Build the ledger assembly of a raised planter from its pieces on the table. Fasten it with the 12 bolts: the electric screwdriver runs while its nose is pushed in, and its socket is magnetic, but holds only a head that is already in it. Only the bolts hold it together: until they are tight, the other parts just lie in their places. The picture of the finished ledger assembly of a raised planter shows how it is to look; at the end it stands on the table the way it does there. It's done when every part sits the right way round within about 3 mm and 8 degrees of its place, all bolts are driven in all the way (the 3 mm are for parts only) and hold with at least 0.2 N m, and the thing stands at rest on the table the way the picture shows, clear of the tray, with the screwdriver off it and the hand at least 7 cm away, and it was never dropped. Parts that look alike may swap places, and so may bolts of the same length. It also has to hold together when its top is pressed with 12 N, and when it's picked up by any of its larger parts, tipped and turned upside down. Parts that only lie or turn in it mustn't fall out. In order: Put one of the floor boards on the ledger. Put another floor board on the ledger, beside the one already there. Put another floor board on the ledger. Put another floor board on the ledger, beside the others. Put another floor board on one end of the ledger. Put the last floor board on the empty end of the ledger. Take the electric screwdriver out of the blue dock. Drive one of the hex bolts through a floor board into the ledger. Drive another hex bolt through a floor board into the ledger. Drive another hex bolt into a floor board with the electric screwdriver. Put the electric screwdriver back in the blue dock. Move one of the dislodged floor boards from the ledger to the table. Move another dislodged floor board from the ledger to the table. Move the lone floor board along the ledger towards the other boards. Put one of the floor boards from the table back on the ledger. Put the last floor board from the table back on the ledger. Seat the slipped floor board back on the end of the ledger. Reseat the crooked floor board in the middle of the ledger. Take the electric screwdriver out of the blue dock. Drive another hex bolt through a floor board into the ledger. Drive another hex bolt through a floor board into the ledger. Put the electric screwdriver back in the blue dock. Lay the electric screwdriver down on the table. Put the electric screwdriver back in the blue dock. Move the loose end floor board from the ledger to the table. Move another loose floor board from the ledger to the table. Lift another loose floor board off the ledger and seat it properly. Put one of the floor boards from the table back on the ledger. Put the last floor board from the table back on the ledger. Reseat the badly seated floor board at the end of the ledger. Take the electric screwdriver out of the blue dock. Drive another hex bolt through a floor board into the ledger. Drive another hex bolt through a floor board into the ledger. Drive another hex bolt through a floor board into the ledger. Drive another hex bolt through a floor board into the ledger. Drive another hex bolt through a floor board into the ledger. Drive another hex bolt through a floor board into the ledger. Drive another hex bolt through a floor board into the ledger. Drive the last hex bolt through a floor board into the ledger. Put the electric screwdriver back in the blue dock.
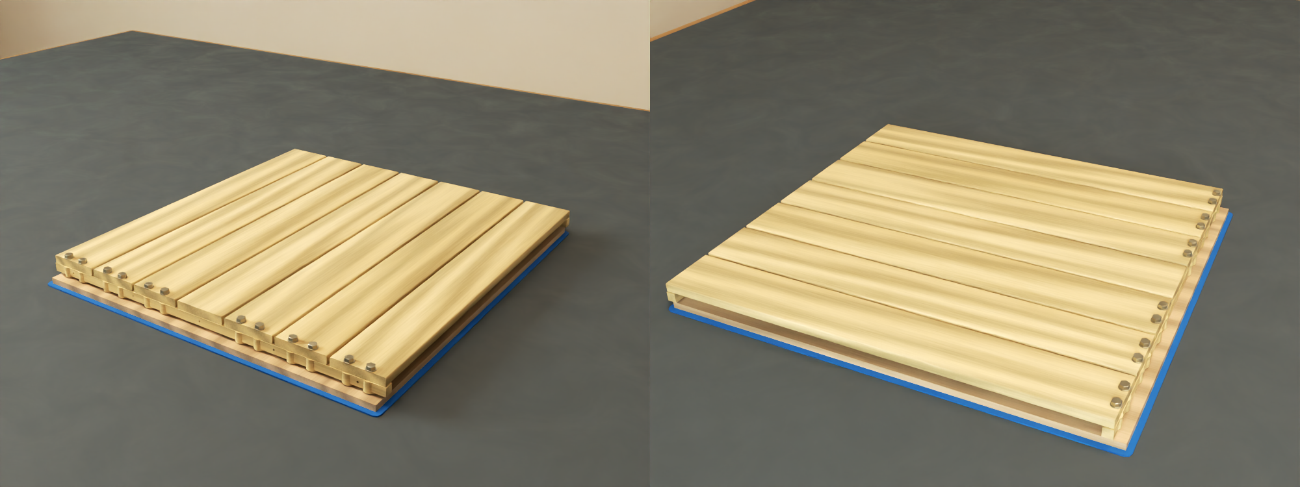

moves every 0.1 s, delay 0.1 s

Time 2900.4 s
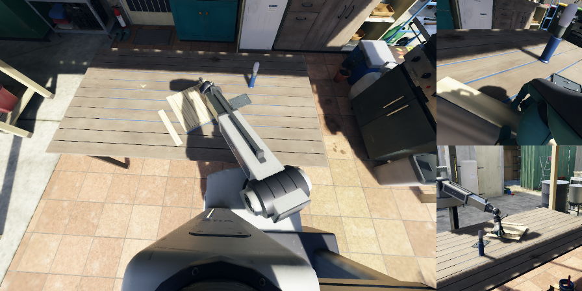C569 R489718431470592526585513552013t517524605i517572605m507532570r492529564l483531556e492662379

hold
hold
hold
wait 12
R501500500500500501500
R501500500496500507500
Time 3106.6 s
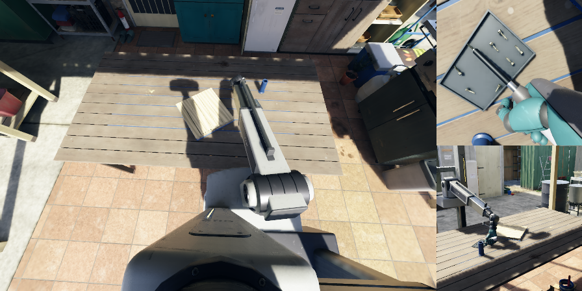C569 R559714432584534541463593497000t536563603i519532574m505529574r492525570l480528571e528663392

R503495498505505489500
R502495498505504489500
R502495497505504488500i501499496
R501495497505505488500
R501495498505505488500
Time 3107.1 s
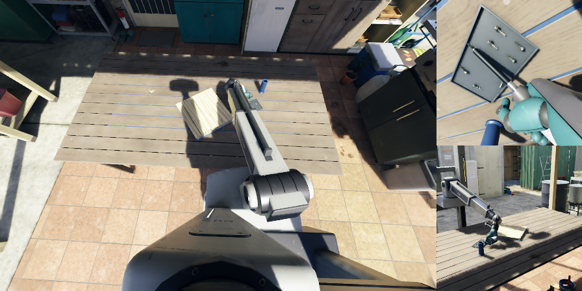C569 R561711431593512535484598509000t536563603i519532574m505529574r492526570l480528571e520668392

R501495498505504489500
R501495497505504489500
R501495497505505489500
R501495497505505488500
R500495497505505488500
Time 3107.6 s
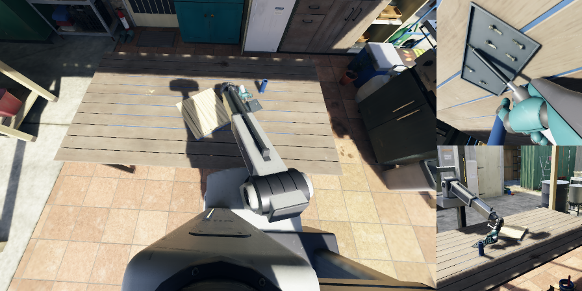C569 R561707430596489526506598520000t536563603i519532574m505529574r492526570l480528571e514676393

R500495497504505489500
R500495497504505489500
R499495497505504489500
R499495497505504489500
R500496497505505488500
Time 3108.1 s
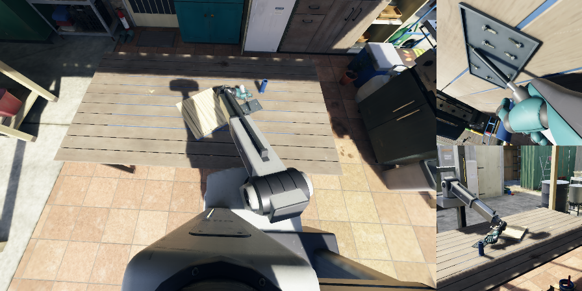C569 R560704428593466515529592527000t536563603i519532574m505529574r492526570l480527571e510684395

R500496498504505489500
R499498499502503494500
R500499499
hold
R501499500500499500500
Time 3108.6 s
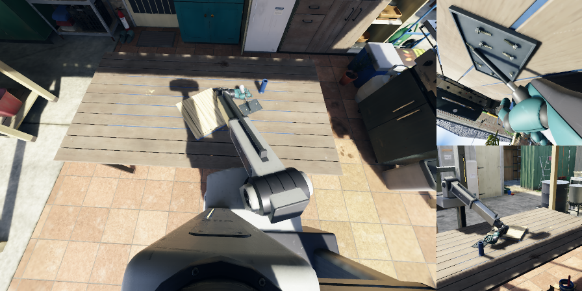C569 R560702426589454507542586529000t536563603i519532574m505529574r492526570l480527570e508688397

hold
hold
hold
hold
Rr499503483
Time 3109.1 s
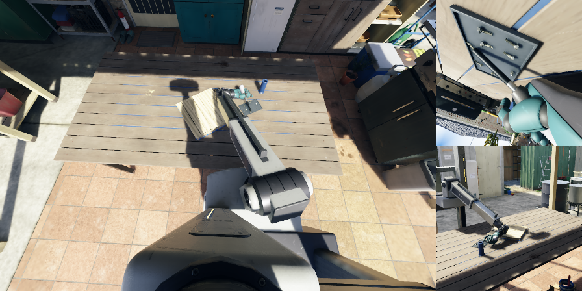C569 R560702427588454508542586530000t536563603i519532574m505529574r492526570l480527570e508689396

hold
Ri500498496
hold
hold
Rr500503483
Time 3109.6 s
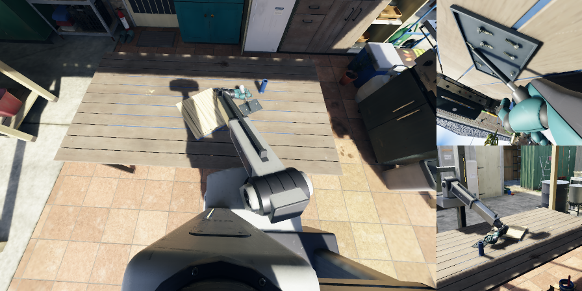C569 R560702426588454508542586530000t536563603i519531573m505529574r492526570l480527570e508689397

hold
hold
hold
hold
Ri501499495
hold
hold
hold
Ri501499496
hold
hold
hold
hold
hold
hold
hold
hold
hold
hold
hold
hold
hold
hold
Ri500499496
hold
hold
hold
hold
hold
hold
Ri501499496
hold
hold
hold
hold
Rr499503483
hold
hold
hold
hold
hold
hold
Rr500503483
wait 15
Rl502500475
hold
hold
hold
hold
hold
hold
hold
hold
R501500500
hold
R501499499
R502498499
R502498499
R502498499
R501498499
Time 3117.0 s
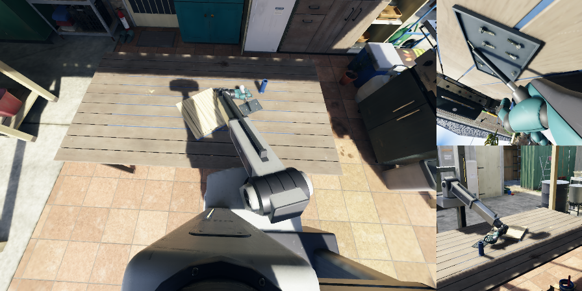C569 R560702426588454508542586530000t536563603i519531573m505529574r492526570l480527570e509688396

R501498499
R501498499
hold
R502499500r499503482
hold
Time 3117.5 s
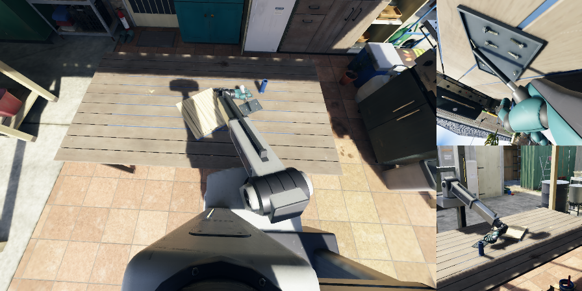C569 R560701425588454508542586530000t536563603i519531573m505529574r492526570l480527570e509688395

hold
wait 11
R500499501
R499498502r500503482
R499497504
R498496505i500499497
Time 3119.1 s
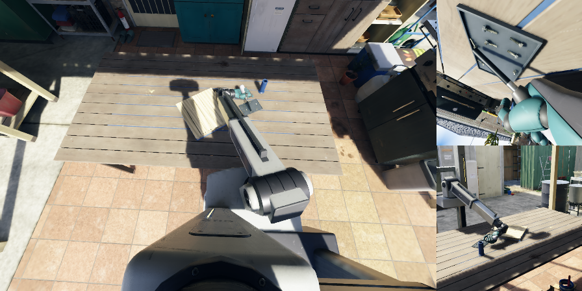C569 R560700426588454508542586530000t536563603i519531573m505529574r492526570l480527570e509687396

R497495505
R497495505
R497497507
R495499509
R494499509
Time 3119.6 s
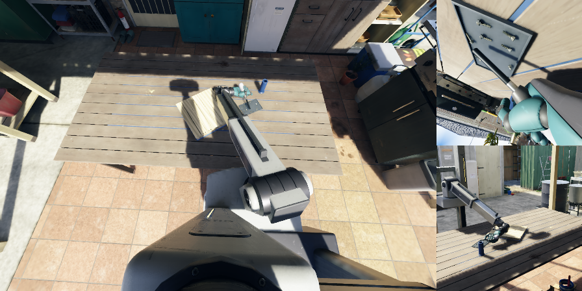C569 R558699429588454508542586530000t536563602i519532574m505529574r492526570l480527570e506686399

R494498508
R497498505
hold
R501499500
hold
hold
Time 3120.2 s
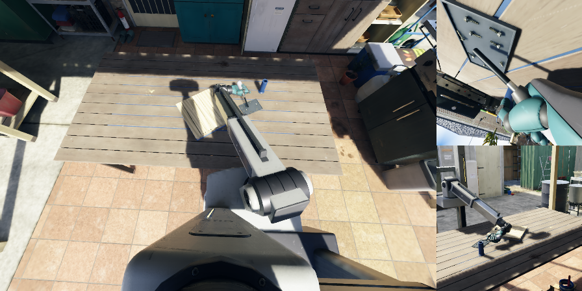C569 R555698432588454508542586530000t536563602i519531573m505529574r491526570l480527570e505686402

hold
hold
Ri501499496
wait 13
Ri501498497
hold
hold
hold
Ri501499496
hold
hold
Rr499503482
Rl503500475
hold
hold
Ri500499496
Rl502500475
hold
hold
Rl502500476
hold
hold
hold
Rr500503482
R502496500500500504500
R503489499501499509500
R505485498502498513500
R506485498502498517500
R506488498502498519500
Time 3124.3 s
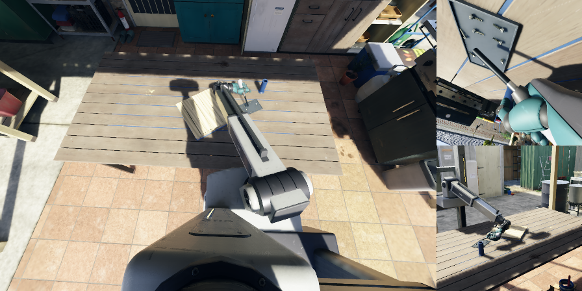C569 R557694431595470509526591532000t536563602i519531573m505529574r492526570l480527570e508673399

R506490498502498519500
R505493497502498519500
R505495497503497520500
R504496498503497520500
R504497498502498519500
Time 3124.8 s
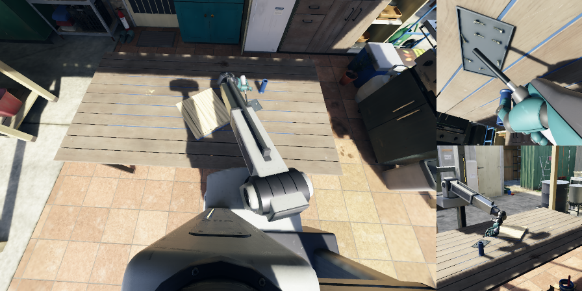C569 R559692430599501513495593537000t536563602i519531573m505529574r492526570l480527570e516655393

R505499498502498519500i501500496
R504500498502498520500
R503500497502497520500
R503502498503497519500i501499497
R503502498503498519500
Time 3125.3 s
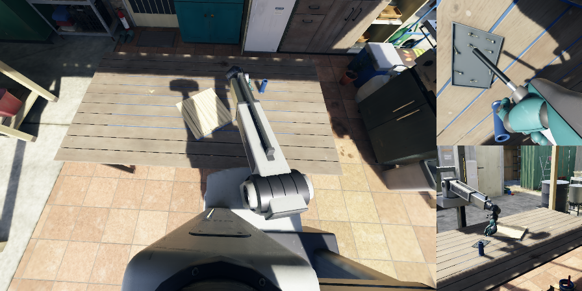C569 R560693429592534518462584539000t536564602i519532573m505529574r492526570l480527570e529645388

R503503499502498520500
R503503499502497520500
R503504498502497520500
R502505498502498520500
R502507499502498520500
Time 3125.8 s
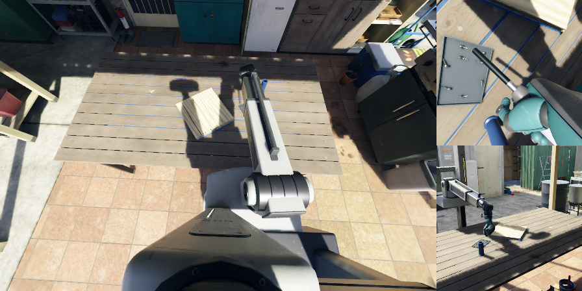C569 R560696428574563523434563540000t536564602i519532574m505529574r492526570l480527570e544640384

R501508499502497520500l501500476
R500509499502497519500i501498496
R500509499502498519500
R499509500502498520500l502500476
R499510500502497519500
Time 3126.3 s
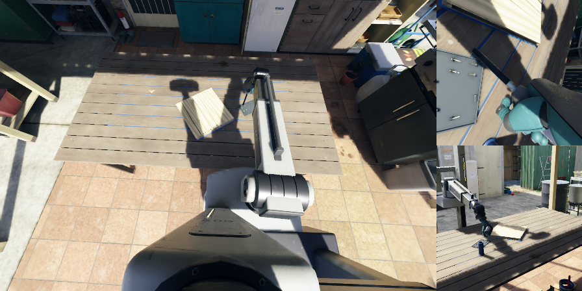C569 R559701428547583529415535539000t536564602i519531574m505529574r492526570l480527570e558643381

R498512501502497519500
R498510501502498515500i500499496
hold
hold
hold
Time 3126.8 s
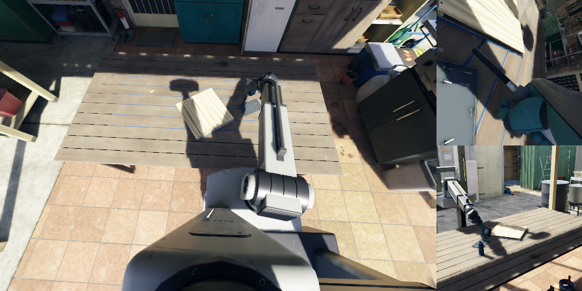C569 R557706428526591533408513537000t536564602i519532573m505529574r492526570l480527570e566648381

hold
hold
hold
hold
Rr499503482
hold
Rl502501476
hold
Ri501498497
hold
hold
hold
hold
Ri501499496r500503482
hold
hold
hold
hold
hold
hold
hold
Rl502500476
hold
hold
hold
Ri500500496
hold
hold
hold
Ri501499497
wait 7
Ri501498497
R503498499498502501500
R508495496496507501500
R511493493494511502500
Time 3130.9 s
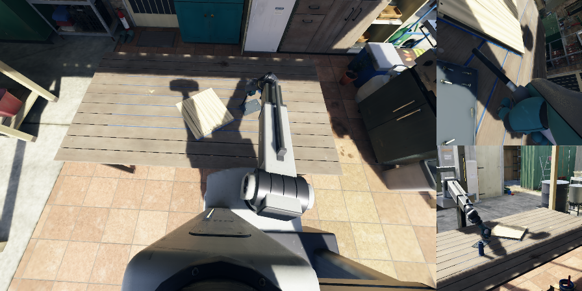C569 R559705427527592530410513541000t536564602i519531574m505529574r492526570l480527570e567647381

R513493490492514503500
R515494488491515503500
R515494488491516502500
R514495487490516502500l501500476
R513497485490516503500
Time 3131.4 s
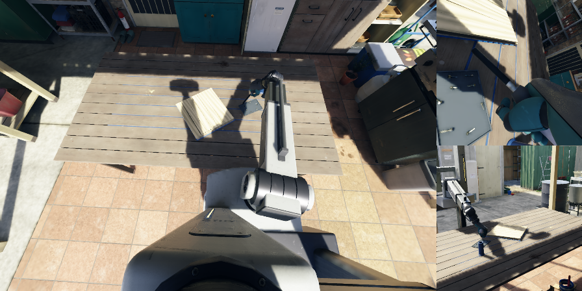C569 R566702420527596507424517562000t536564602i519531574m505529574r492526570l480527570e571643379

R512499484491516503500
R510500484491516502500i500499496
R509501484490516502500
R509502483491516503500l502501476
R508503482491516503500
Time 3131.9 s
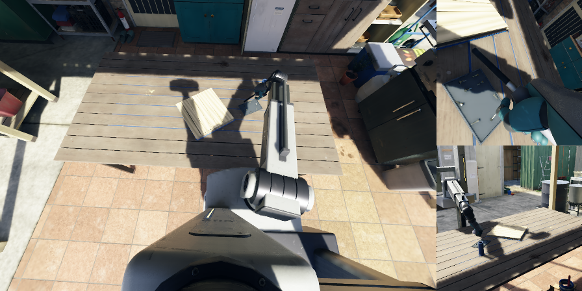C569 R571703411521597485442525578000t536564602i519531573m505529574r492526570l480527570e574642375

R508504482491516502500
R507504482491516503500
R506503481491516503500
R504503481490516503500i501499497
R503503481491515502500
